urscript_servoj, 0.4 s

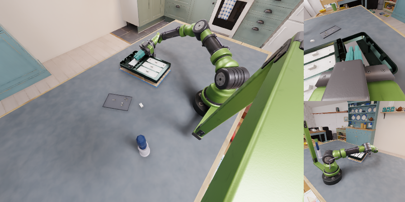R joints 41 78 48 60 0 86 -139, 551 21 66, 11 95 -29, 99 -11 0, 6. Camera 27 448 533, 36 -41 -84, -75 -67 0
servoj([0.7189, 1.3674, 0.8318, 1.0407, -0.0048, 1.4955, -2.4326])
rq_move(238)

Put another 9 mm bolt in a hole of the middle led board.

servoj([0.7000, 1.2592, 0.7936, 1.0998, -0.0168, 1.4254, -2.3473])
rq_move(255)
